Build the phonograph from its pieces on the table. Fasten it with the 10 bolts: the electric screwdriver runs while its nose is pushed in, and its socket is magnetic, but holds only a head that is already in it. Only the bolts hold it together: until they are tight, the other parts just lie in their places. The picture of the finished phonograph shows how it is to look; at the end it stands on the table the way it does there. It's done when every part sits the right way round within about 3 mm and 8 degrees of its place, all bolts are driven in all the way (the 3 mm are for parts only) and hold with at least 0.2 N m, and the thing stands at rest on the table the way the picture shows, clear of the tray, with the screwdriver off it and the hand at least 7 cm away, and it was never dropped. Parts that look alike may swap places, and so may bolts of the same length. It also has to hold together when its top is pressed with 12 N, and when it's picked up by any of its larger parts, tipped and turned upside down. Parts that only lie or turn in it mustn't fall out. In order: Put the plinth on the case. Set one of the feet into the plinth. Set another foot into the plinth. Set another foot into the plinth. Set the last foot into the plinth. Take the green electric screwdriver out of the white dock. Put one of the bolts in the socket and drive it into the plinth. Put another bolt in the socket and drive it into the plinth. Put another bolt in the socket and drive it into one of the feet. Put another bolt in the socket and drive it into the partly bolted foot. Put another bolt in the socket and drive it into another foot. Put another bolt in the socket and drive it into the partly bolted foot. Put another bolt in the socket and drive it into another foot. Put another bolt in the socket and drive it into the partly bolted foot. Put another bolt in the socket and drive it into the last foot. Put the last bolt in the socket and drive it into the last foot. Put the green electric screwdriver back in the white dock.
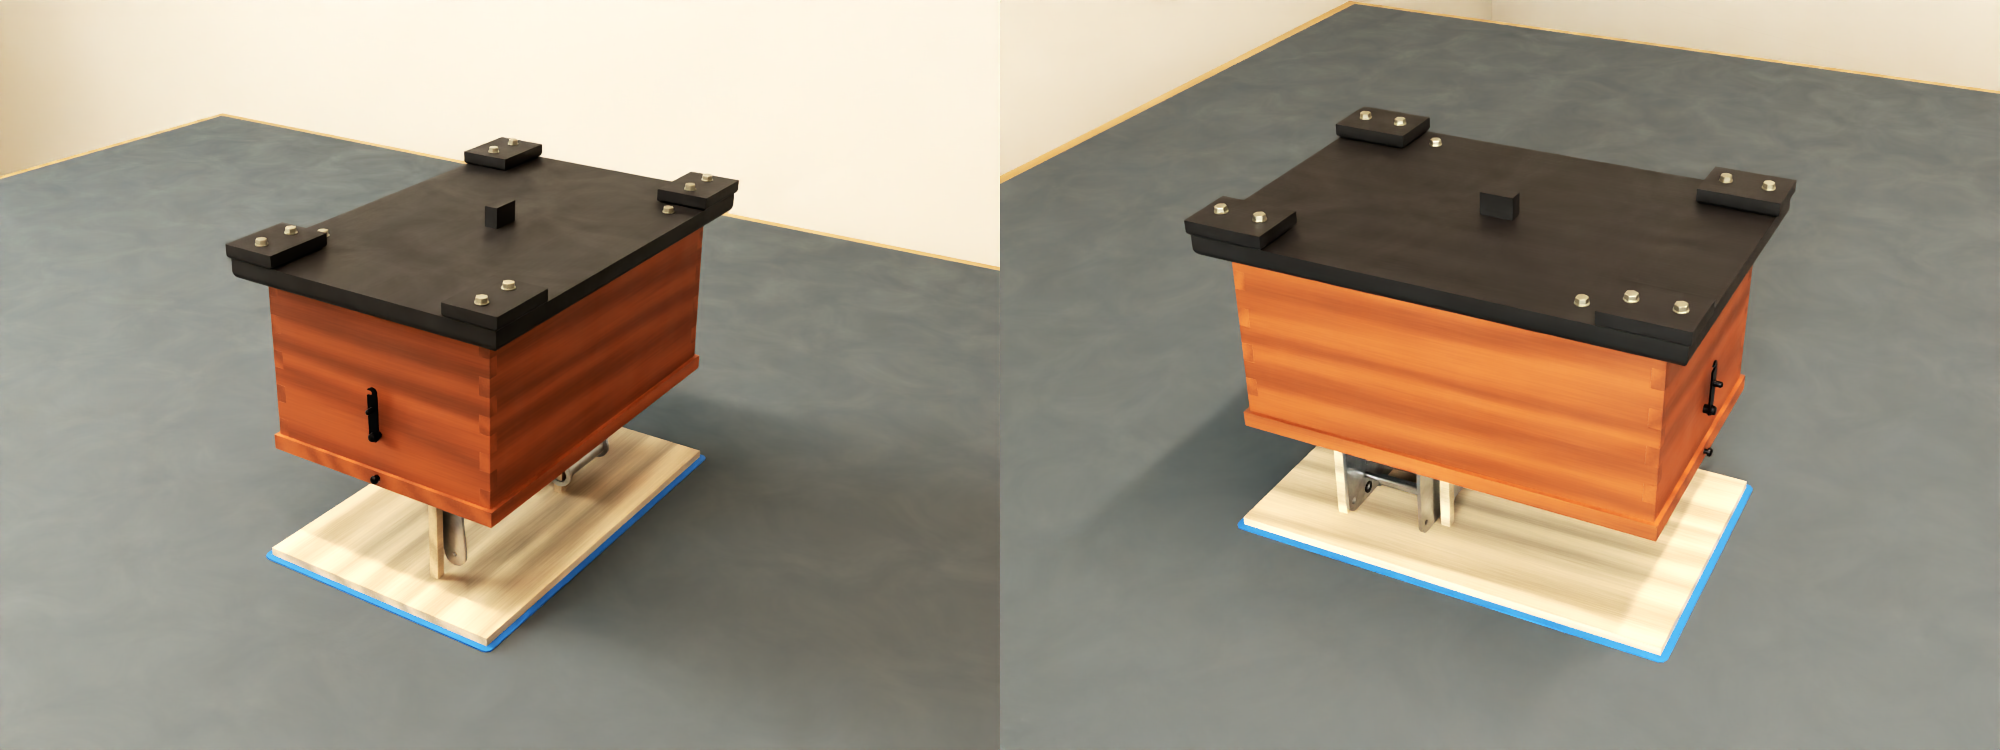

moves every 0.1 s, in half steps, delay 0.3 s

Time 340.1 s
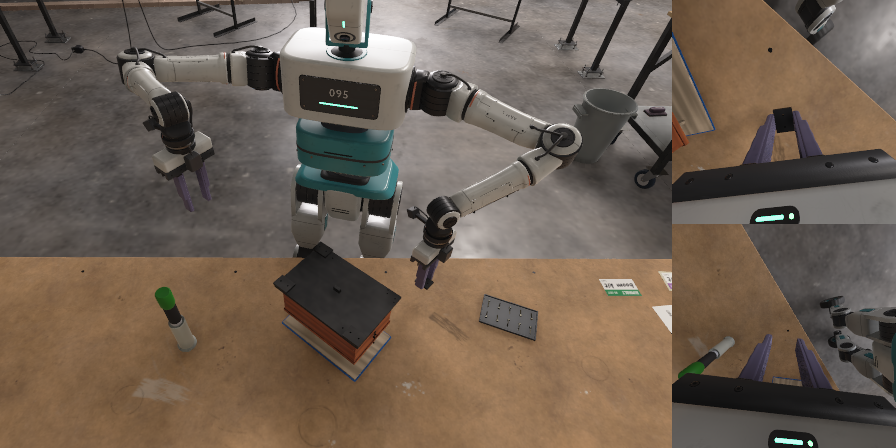C545 R412679442500600500564500577042e372622506 L560730420500600499570501572031e625635447

L458420453500496500500
L460422454
L462424454500496500500
L459436451e454468468
L452452447500498500500
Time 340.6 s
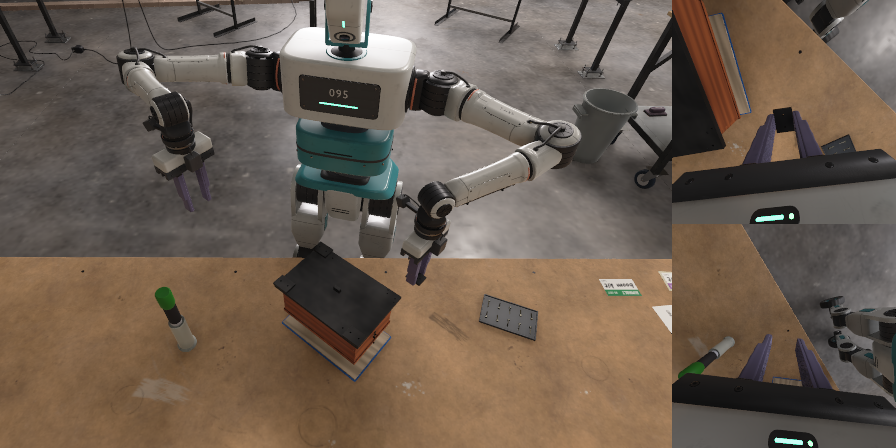C545 R412679442500600500564500577042e372622506 L549708408499600499567501574031e617627438

L450474446498498499500
L453494449498498499500
L464512461498498499500
L476522477
L489522490
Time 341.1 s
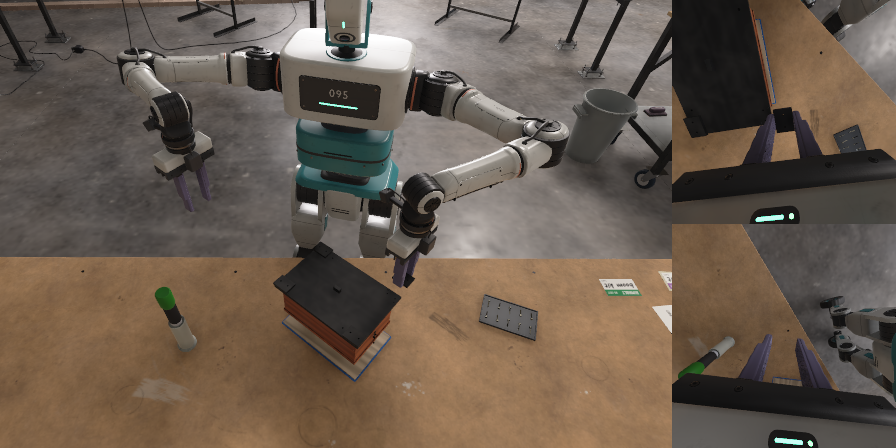C545 R412679442500600499564500577042e372622506 L537693394500600500566500576031e604621429

L497516497
L500510500
hold
hold
hold
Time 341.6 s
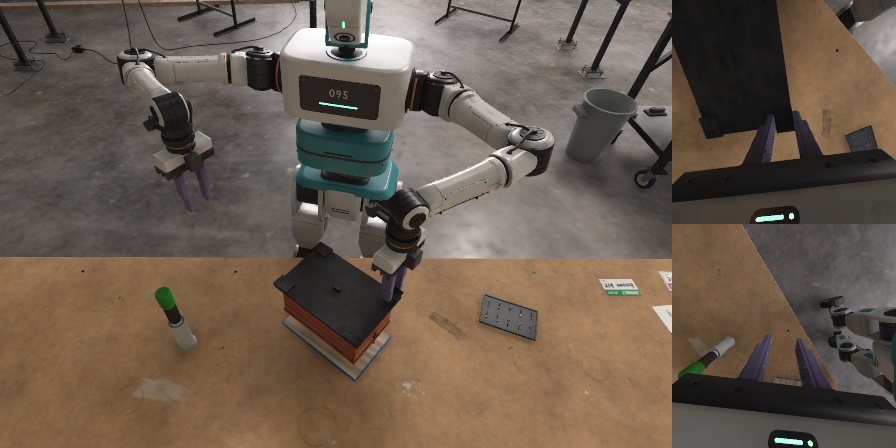C545 R412679442500600499564500577042e372622506 L531697388500600499565501576031e597622425

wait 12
L500502500
L500506500
L500510500501500503500
L500510500
L500508500
hold
